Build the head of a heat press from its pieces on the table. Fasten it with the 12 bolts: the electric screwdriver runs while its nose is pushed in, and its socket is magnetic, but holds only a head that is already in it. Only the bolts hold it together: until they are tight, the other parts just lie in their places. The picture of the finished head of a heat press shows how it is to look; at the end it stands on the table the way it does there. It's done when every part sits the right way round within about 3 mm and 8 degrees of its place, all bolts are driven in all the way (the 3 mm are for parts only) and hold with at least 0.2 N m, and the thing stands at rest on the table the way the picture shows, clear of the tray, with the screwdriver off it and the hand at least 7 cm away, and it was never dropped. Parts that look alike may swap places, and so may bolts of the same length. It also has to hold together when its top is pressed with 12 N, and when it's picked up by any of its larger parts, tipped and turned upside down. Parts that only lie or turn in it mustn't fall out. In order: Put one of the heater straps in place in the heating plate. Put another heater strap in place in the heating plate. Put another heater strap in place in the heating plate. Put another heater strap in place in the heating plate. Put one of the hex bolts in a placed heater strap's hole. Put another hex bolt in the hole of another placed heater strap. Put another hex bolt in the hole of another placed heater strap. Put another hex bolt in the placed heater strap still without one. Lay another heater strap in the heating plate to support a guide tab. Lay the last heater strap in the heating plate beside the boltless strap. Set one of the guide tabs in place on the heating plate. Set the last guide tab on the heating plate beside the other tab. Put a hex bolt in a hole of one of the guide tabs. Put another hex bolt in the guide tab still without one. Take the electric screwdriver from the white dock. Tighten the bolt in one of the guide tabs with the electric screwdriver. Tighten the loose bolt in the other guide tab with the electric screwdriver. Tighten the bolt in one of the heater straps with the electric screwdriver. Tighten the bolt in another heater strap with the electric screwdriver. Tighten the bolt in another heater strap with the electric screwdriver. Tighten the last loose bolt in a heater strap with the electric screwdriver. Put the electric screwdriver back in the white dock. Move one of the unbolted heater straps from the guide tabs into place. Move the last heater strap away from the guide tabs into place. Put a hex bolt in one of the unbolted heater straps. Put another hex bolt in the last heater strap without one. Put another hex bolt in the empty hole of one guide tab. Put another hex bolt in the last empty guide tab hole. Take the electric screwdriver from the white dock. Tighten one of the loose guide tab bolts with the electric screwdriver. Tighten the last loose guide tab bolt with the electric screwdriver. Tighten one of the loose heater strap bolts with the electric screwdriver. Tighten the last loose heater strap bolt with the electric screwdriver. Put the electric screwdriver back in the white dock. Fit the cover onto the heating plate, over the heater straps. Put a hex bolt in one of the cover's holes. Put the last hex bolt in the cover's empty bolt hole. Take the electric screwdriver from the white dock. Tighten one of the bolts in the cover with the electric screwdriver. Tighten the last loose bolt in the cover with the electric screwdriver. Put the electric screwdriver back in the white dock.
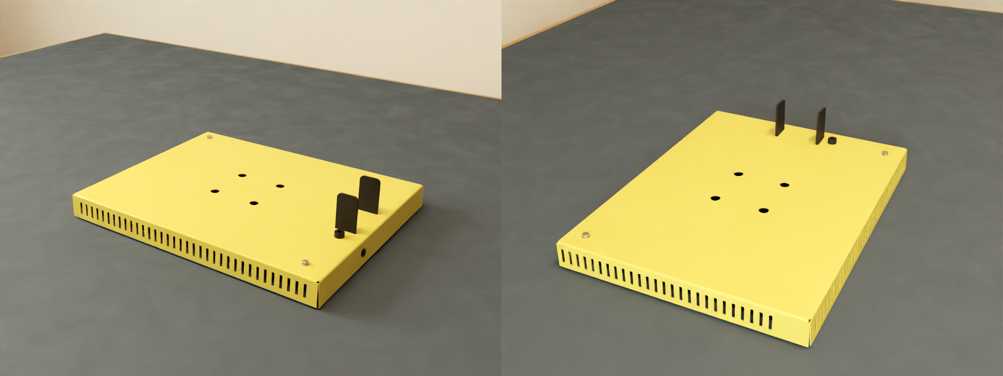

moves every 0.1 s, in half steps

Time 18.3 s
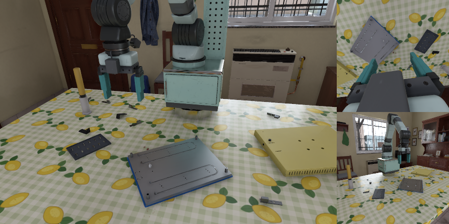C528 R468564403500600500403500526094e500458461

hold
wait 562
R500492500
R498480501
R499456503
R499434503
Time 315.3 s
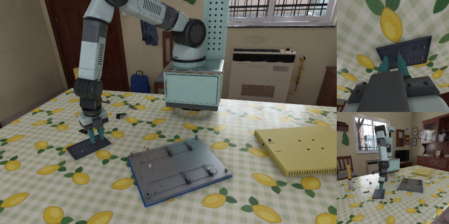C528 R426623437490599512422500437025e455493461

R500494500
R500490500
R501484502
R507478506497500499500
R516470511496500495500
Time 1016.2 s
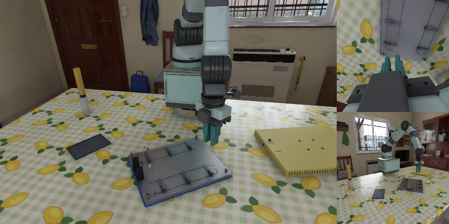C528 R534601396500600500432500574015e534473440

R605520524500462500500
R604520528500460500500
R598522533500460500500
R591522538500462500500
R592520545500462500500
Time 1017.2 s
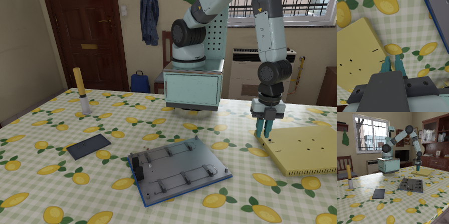C528 R583611418500600501401500513015e563478446

R565522559499466498500
R554522548500472500500
R537520534500480500500
R522520521500488500500
R509518509
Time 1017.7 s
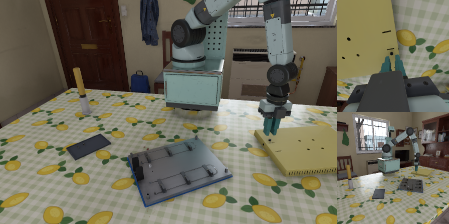C528 R593616428500600500400500494015e572482451

R503516503
hold
R499504498
hold
R500502500
hold
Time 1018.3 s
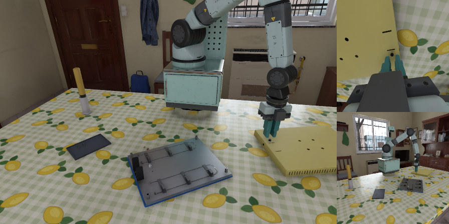C528 R593618428500600500400500494015e573483450

hold
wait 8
R501504497
R501508497
R501512497
R501514497
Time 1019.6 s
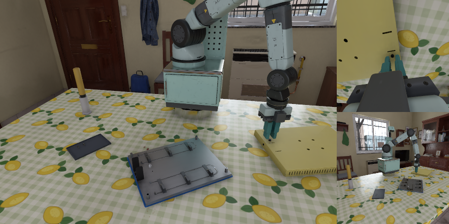C528 R593620428500600500400500494015e574485449

R502512499
R500508500
R500506500
hold
R502502499
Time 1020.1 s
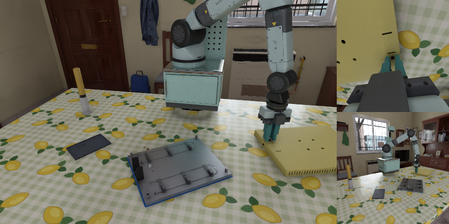C528 R593622427500600500400500494015e575487448

R502500499500500500494
hold
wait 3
R500502500
R500504500
R500506500
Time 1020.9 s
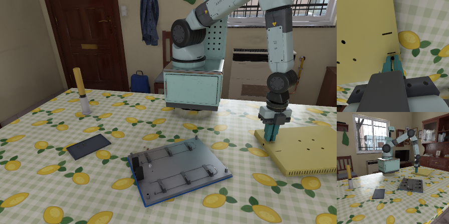C528 R593622427500600500400500494009e575487448

R500506500
R500506500
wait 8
R498502501
R498502501500500500490
hold
hold
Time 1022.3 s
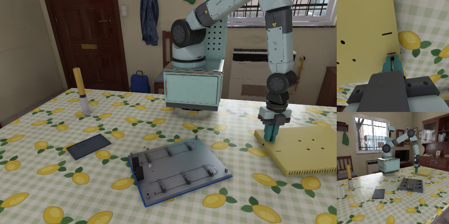C528 R593622427500600500400500494009e575487448

hold
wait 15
R500498500501498502500
R501490497500498504500
R502474490500496509500
R503456483498494516500
